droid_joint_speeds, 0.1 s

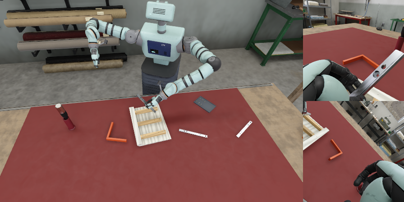R joints 40 104 -9 117 121 -75 39, 471 -339 292, 0 0 -100, 94 34 0, 17, tips 14 18 91, 14 61 91, 5 36 62. L joints 100 60 -104 105 36 -13 135, 563 44 131, -10 -74 -67, -99 8 6, 11, tips 14 -29 103, 20 -53 105, 4 -53 105. Torso joints 183. Base. Camera 1255 276 981, -64 -19 -75, -29 96 1

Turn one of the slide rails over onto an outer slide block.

[0.01, 0.00, 0.00, 0.00, 0.00, 0.00, 0.01, 0.78, 0.000, 0.000, 0.000, 0.000, 0.000, 0.000, 0.000, 0.000, 0.000, 0.51, -0.25, -0.49, -0.17, 0.57, -0.52, 0.10, 1.00, 0.000, 0.000, 0.000, 0.000, 0.000, 0.000, 0.000, 0.000, 0.000, 0.000, 0.000, 0.000, 0.00]
